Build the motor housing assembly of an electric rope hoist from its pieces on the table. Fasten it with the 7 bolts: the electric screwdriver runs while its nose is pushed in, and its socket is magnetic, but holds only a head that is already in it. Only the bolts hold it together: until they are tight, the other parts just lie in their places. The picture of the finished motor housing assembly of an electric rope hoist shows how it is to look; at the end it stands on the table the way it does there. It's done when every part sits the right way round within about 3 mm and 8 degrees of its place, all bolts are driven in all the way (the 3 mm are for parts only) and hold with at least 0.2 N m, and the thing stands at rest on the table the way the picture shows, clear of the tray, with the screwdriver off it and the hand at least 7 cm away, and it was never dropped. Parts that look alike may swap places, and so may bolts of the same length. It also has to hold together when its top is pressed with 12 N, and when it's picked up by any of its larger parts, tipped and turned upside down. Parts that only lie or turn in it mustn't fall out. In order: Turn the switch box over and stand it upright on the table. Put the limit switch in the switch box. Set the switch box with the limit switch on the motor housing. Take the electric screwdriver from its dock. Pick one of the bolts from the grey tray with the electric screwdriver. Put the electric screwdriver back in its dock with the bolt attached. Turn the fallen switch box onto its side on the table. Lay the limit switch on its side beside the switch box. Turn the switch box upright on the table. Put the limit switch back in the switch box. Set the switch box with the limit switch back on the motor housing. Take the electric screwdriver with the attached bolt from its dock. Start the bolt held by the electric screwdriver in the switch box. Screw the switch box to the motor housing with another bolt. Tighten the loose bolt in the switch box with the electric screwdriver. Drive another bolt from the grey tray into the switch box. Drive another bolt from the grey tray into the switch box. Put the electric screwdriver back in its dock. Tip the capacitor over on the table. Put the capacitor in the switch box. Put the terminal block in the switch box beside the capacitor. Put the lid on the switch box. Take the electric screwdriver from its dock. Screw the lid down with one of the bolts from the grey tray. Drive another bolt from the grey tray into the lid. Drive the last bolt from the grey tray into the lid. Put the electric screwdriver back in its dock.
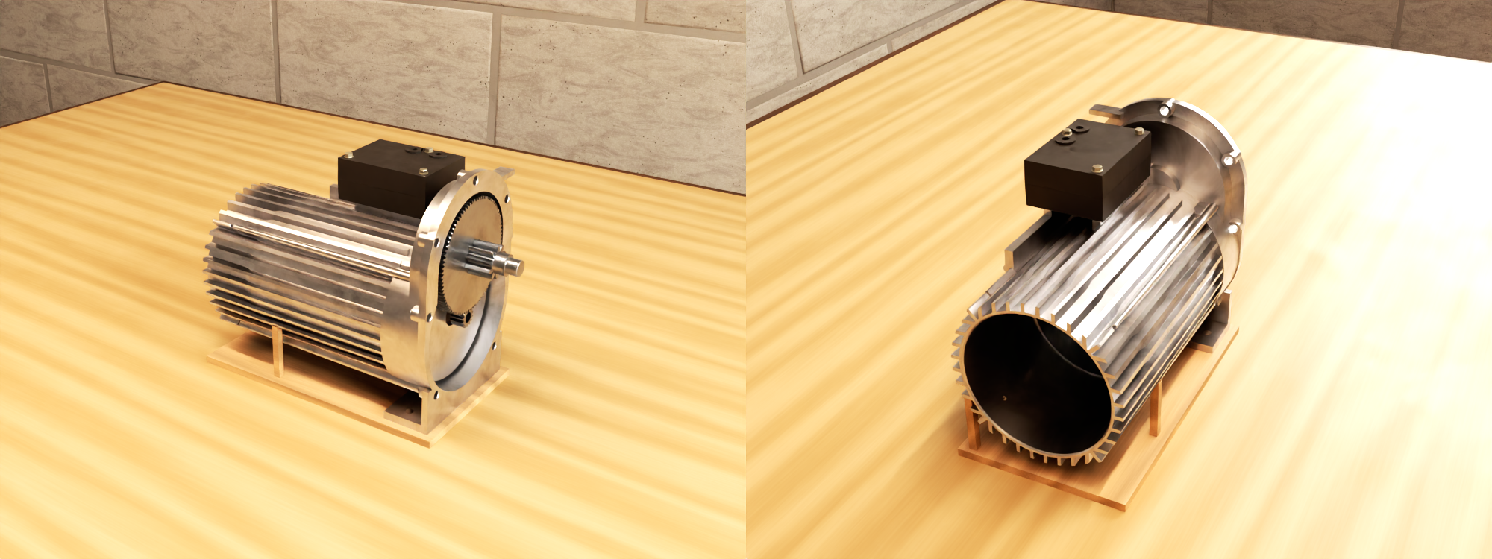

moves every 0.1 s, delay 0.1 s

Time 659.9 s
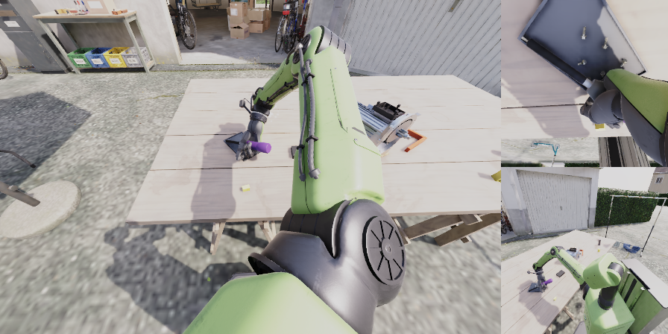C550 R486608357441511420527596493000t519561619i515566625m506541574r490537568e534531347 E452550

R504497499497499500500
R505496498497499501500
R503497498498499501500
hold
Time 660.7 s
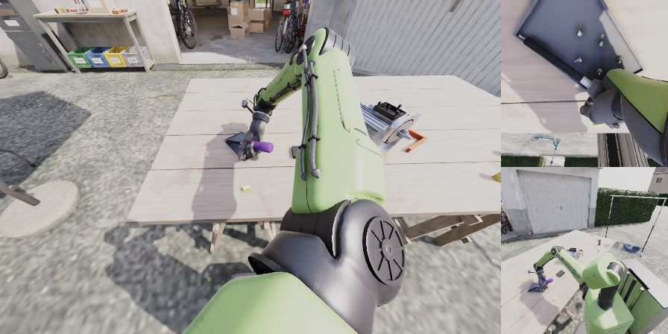C550 R488607356441507419525596490000t519561619i515566625m506541574r490536568e536532347 E452550

hold
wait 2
R500499499500501500500
R503496499500504504500
R506494499499506507500
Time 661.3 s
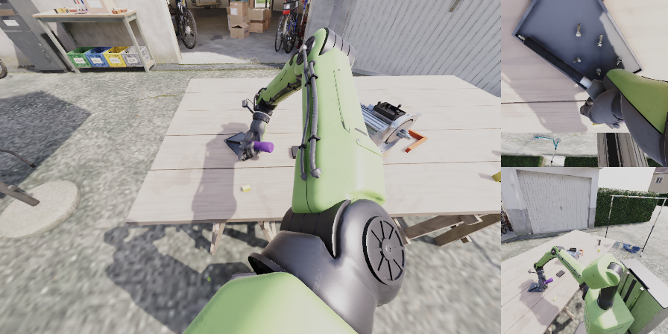C550 R488607356441506420524596489000t519561619i515566625m506541574r490536568e537532347 E452550

R506494499499505506500
R504495499498502503500
R503494498497501501500
R504493498496501501500
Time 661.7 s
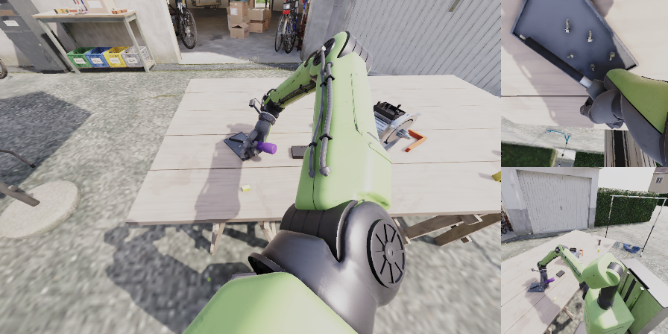C550 R491604356436499424515598486000t519561619i515566625m506541574r490536568e545533345 E452550

R507494497496501502500
R507496498497501502500
R503498499499501501500
hold
